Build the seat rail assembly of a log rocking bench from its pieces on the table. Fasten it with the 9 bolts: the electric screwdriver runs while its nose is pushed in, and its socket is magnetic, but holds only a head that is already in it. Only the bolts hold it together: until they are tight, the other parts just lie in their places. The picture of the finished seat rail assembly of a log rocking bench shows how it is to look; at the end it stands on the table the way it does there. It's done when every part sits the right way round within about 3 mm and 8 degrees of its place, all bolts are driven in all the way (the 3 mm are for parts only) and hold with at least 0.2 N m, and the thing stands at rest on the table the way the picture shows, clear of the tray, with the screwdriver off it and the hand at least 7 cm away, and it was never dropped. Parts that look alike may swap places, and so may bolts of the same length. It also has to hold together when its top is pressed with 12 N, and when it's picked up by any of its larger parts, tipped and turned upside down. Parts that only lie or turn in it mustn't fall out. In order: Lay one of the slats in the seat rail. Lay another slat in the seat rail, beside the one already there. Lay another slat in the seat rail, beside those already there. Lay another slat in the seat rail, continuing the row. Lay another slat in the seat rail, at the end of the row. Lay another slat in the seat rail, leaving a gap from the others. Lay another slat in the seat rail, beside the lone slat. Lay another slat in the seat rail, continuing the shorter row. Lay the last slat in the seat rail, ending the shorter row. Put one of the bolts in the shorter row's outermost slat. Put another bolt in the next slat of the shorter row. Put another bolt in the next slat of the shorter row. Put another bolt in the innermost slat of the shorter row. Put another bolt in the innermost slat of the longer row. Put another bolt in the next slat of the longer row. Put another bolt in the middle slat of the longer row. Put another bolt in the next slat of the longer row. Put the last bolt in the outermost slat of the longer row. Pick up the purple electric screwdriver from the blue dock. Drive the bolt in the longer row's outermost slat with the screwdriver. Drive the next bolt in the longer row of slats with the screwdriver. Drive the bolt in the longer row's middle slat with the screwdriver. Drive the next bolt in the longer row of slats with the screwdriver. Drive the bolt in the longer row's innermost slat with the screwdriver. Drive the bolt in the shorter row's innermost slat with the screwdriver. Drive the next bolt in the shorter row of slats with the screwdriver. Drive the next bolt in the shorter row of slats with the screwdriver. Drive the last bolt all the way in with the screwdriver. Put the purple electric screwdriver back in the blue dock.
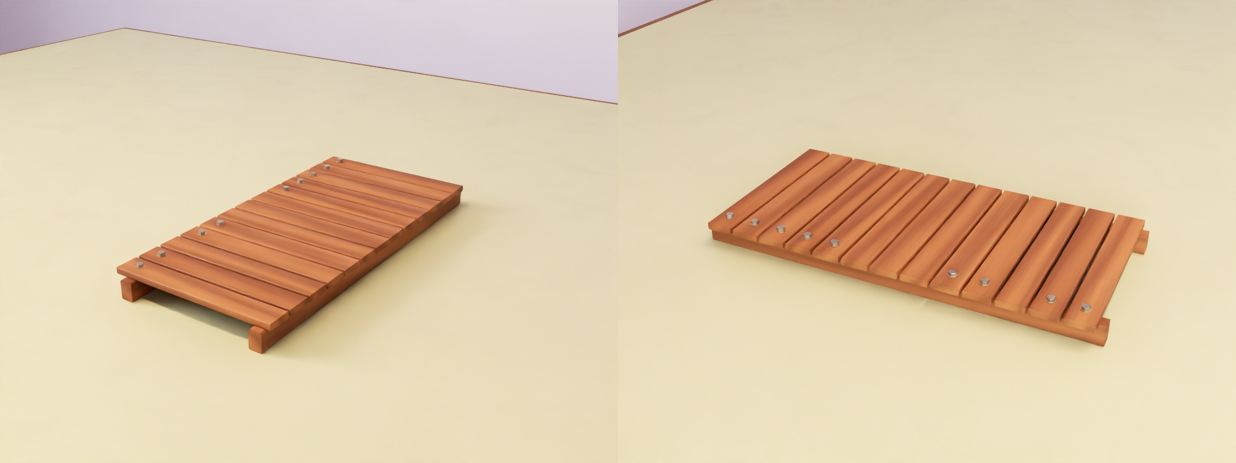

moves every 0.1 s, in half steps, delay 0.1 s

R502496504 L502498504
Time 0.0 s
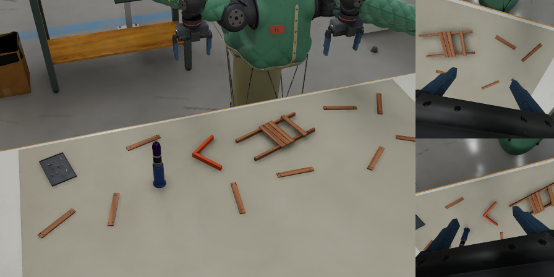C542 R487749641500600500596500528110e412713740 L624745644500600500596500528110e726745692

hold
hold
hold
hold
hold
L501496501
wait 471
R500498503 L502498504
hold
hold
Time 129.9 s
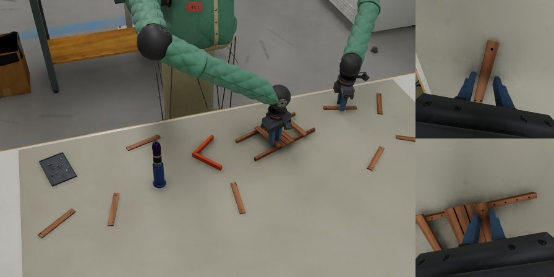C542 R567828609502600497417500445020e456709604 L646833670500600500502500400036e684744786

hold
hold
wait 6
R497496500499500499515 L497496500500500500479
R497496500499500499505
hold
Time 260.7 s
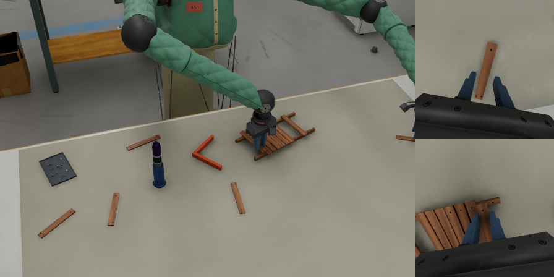C542 R552827600502600497417500445020e444700604 L710829619500600501522499598036e680753742

R499508501 L500520503499500499500
R497504503 L497510503
R499500501
hold
L497496500
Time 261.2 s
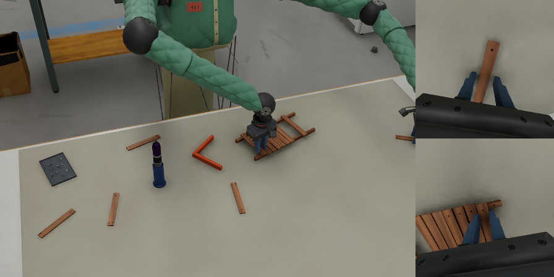C542 R553829600502600497417500445020e445702604 L710834619500600500522500598036e680755741

hold
hold
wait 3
R496498502499500499514 L497496503500500500479
R496498502499500499505
hold
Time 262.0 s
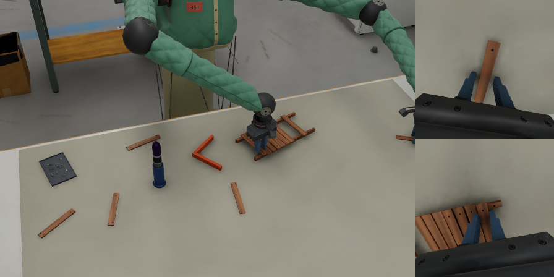C542 R553829600503600497416501445020e445702604 L710834619500600500522500598032e680755741

R499496501
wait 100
R499488501501502499500 L497486500
R500468503504508496500 L499462501
R499452504510520490500 L493434502497504503500
R500450506519534482500e456516494 L480414498490514510500e504480504
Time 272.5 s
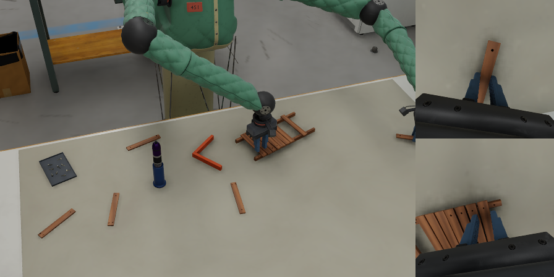C542 R553826600504600498415502447025e443701604 L710831619500600500522500598020e680754742

R504454504529546478511 L460406493482522516500
R506456503533550476500 L436412489477528522500
R507456504536550479500 L415428486472532524500
R509456503539548482500 L400442484471532522500
R508454500540548483500 L391452485468530522500e502504518
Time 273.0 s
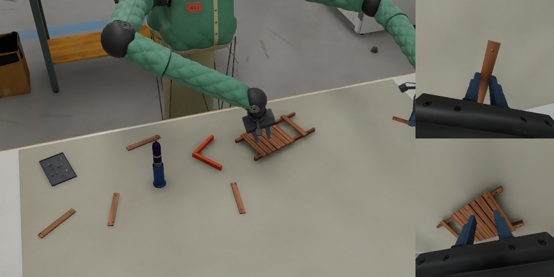C542 R554814601525595517405527488036e426706603 L697810617484598485540520589020e682749750

R508454500543546486500 L388456488467530521500
R508454500545544487500 L394458491465530520500
R510456495548542490500 L395458489464528518500
R511454491551540493500 L392458489464528518500
R512454490552536494500 L393458488464526515500
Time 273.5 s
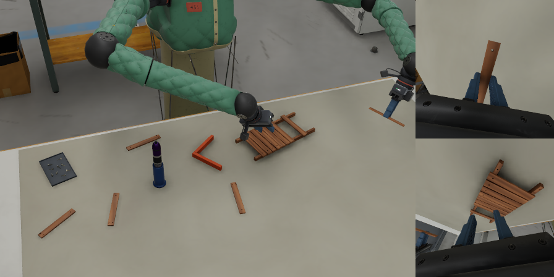C542 R557802600548579537415532541036e413717603 L669798614461585465555552565020e684749760

R511456491554534495500 L395458487459524514500e499514504
R512456490555532497500 L393458488458524513500
R512456490557530498500 L392456489458522513500
R512456487558526499500e510548498 L394454491458520513500
R514456488561524502500 L394452491455518510500
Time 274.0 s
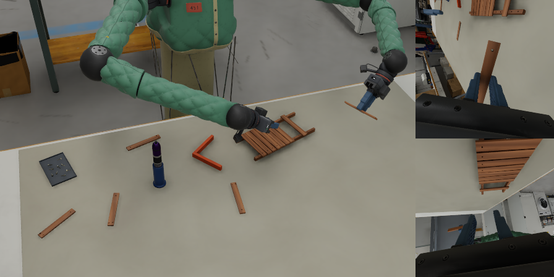C542 R561791596565554553435503576036e407729603 L641788610442563449559576528020e683752765

R518452489562520504500 L392454492454516509500
R520456494562516504500 L392456492454514509500
R524458498562512504500 L394456491454514509500
R527464506562510504500 L395456489454512509500e485562469
R532472516562506506500 L399454485454508509500
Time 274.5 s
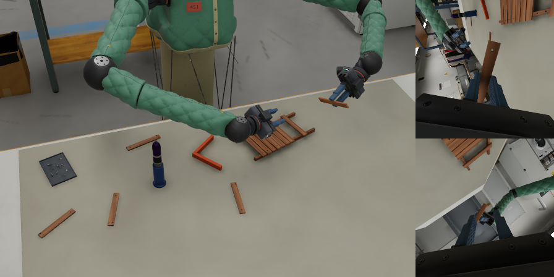C542 R567779593574523563450456574036e410739603 L612776608429534438553583485020e682760765

R533478526555502505500 L403456481453506506500
R535486530533502503500 L410466473456504506500
R528494529513500501500 L427480470465502505500
R513494518 L447488472477500504500e466570449
L467494480487500502500
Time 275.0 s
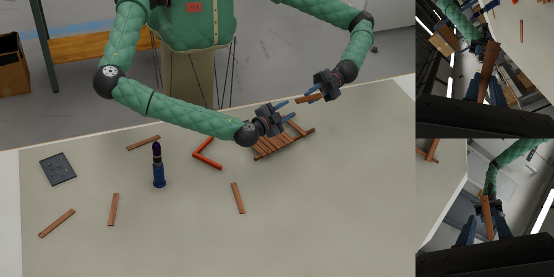C542 R576775599576501566454429553036e416747603 L589767601425505435547573451020e675780755

L481494491
L493496499
hold
R499498501
hold
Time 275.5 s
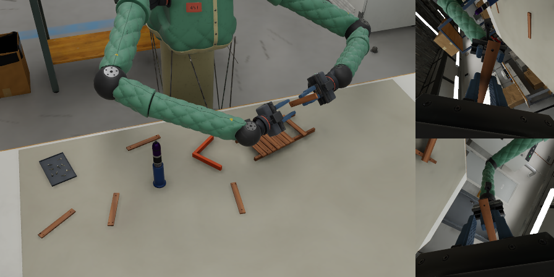C542 R576775600575500566454429553036e417748603 L585767598425500434546571447020e672785751

hold
hold
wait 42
R500496506
R509494514
R516492524
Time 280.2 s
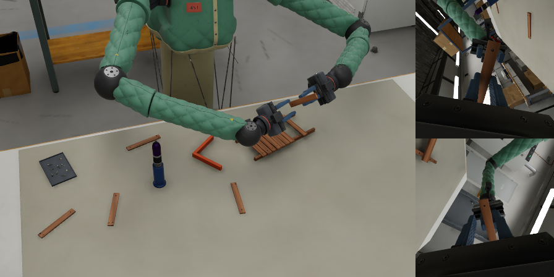C542 R577775600575500566454429553036e417748603 L585767598425500434546571447020e672785751

R518492525
R515496519
hold
R500498503
R497496500500500500480
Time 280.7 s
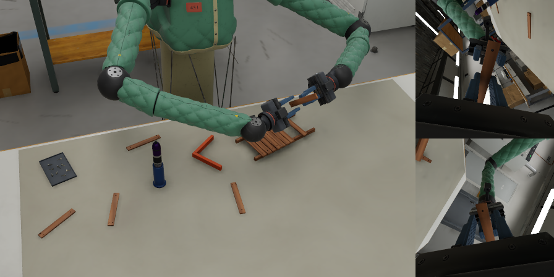C542 R581774604575501566454429553036e419748603 L585767598424500434546571447020e672785751

hold
hold
hold
hold
hold
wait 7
